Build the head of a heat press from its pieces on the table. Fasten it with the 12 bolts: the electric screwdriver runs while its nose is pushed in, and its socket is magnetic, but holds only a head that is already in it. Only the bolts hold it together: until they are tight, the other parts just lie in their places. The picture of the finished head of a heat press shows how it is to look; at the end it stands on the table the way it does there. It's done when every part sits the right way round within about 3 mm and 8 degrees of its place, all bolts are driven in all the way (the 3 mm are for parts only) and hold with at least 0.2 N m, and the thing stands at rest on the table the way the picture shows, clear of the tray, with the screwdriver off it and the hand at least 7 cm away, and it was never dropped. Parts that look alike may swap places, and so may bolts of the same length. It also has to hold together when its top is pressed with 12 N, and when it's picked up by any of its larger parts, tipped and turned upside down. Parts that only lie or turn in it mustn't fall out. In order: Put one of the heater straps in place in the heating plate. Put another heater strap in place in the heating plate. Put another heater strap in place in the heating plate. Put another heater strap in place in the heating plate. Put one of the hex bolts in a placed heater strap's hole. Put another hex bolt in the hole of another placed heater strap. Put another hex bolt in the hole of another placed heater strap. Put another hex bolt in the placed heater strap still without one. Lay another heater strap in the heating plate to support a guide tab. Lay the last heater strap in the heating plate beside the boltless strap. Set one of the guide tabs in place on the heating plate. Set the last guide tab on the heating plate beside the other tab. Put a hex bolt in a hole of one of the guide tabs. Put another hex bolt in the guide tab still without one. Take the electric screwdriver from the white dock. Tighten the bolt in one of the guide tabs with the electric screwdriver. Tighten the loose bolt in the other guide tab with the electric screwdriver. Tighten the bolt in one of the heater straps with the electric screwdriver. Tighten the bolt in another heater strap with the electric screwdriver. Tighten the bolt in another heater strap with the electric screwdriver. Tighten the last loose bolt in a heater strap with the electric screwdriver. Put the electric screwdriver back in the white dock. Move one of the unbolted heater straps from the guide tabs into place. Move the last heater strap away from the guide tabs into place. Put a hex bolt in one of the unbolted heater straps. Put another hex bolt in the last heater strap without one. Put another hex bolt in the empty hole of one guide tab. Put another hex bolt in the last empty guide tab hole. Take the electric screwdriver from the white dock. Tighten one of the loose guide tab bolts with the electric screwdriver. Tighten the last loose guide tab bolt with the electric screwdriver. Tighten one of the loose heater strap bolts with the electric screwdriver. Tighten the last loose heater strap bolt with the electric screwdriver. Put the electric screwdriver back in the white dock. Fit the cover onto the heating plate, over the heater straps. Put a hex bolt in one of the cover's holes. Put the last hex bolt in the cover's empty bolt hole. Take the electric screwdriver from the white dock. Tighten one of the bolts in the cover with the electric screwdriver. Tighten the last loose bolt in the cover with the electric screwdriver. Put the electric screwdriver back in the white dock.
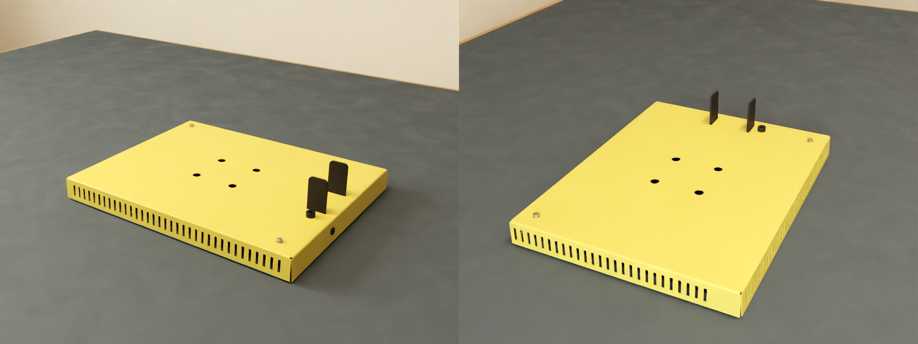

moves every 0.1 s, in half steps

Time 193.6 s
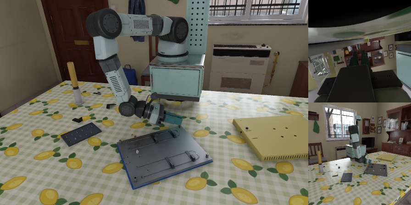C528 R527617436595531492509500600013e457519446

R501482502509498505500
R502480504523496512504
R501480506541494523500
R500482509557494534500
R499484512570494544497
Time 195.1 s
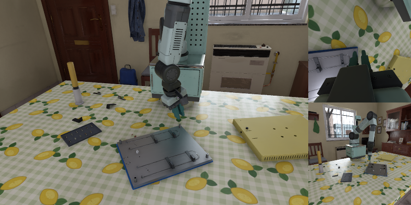C528 R526614440520596518583473550014e527478435

R495508498485516524500
R497508497489512516500
R499510498490510513500e425498503
R499508503492508512500e373506506
R497504503492510512500e351518509
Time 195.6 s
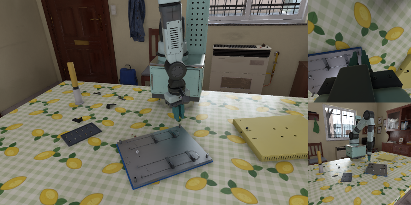C528 R525616440508599508590489543014e513476437

R497504497490510513500
R497510493486510513500
R499512494489508509500
R502510495493504505500
R502506499
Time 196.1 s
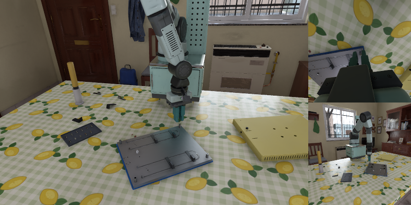C528 R525618439500600500593500537014e496483437

R500504500
R501504502
hold
hold
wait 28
R500502500
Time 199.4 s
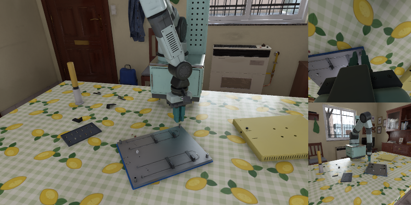C528 R525619439500600500593500538014e495484436

R502504499500500500503
R502508499
R504512498500500500497
R502512499
R502508499
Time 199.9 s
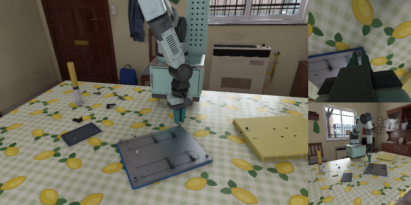C528 R525621439500600500593500537012e494487435

R499504498
R500504500
hold
hold
hold
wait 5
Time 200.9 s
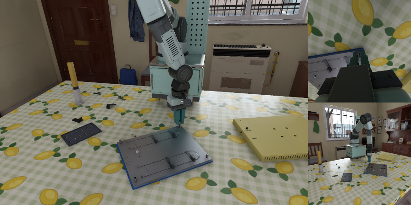C528 R525622439500600500593500538012e494488434

R500500500500500500497
hold
R500500500500500500497
hold
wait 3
R497502499500500500508
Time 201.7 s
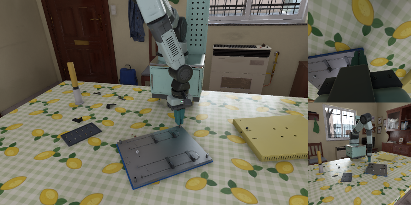C528 R525622439500600500593500538005e494488434

hold
R499504498
hold
hold
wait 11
R500502500500500500490
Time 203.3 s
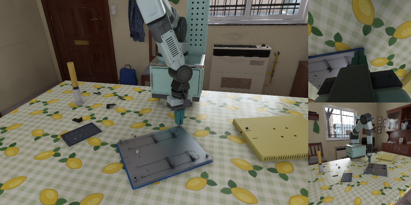C528 R525622439500600500593500538005e494488434

R500498500
R500494500
R501486502
R497480499
R494478492
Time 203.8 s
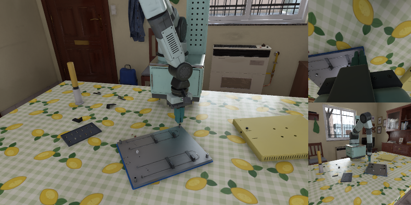C528 R525619439500600500593500537004e495485436

R486480484
R475488474e511476515
R467494464
R464500459
R470504461
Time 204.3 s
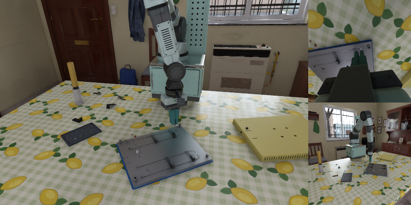C528 R518617431500600500593500537004e499479438

R476510471
R484514483
R493514494
R498512496
R502510499
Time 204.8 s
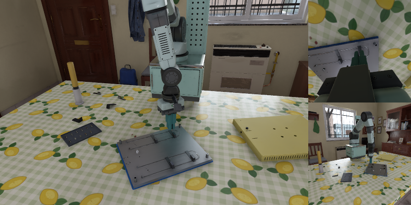C528 R515620428500600500593500538004e500481436

hold
hold
R500500500
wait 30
R500502500
R500506500
R500510500
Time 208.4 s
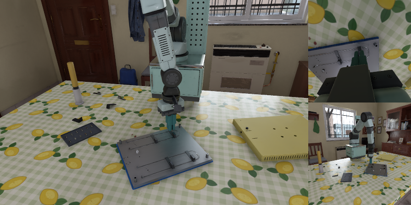C528 R515621428500600500593500538004e499483436

R502510499
R502510499
R500508500
hold
R498502501
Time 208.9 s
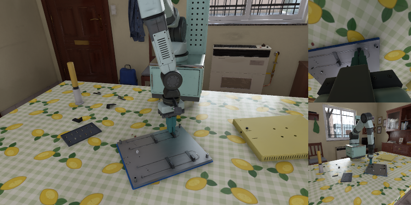C528 R516623428500600500593500538004e497485435

R499502498
hold
R502500499
hold
R501500502
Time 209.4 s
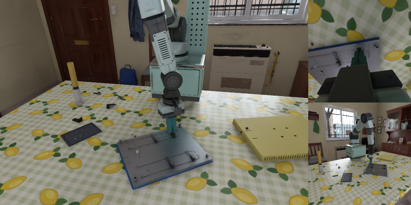C528 R516623427500600500593500538004e497486434

hold
R498502501
R500504500
hold
R500502500
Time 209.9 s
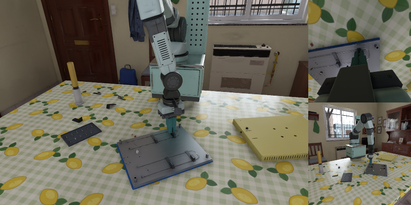C528 R516624428500600500593500537004e496486434

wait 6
R500502500
hold
R500502500
R500502500
hold
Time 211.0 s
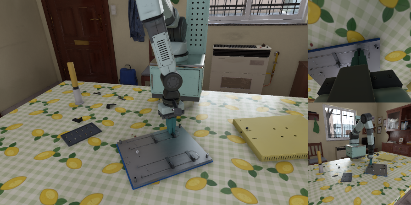C528 R516624428500600500593500538004e496487434

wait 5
R500502500500500500515
R500502500500500500506
hold
hold
hold
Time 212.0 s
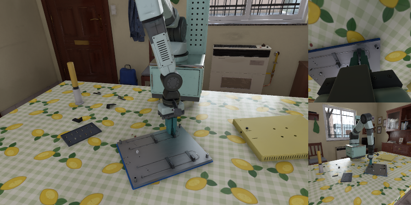C528 R516625428500600500593500537010e495487434

hold
hold
hold
hold
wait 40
R500498500
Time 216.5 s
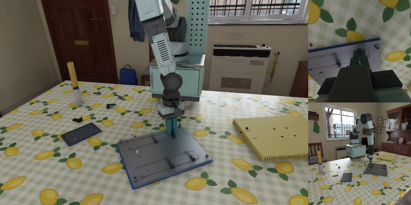C528 R516625428500600500593500538010e495487434

R500492500
R500484500
R498476501
R494468496497500499500
R486462489494498501515
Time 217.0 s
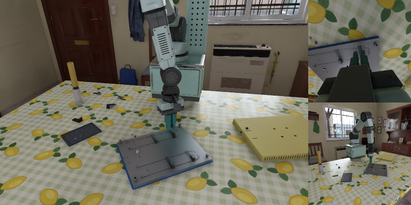C528 R515620427500600499593500538010e499482437

R473458479487496501500
R454456470477494503500
R434460464470492507500
R420468459465488509500
R411474456464488512500
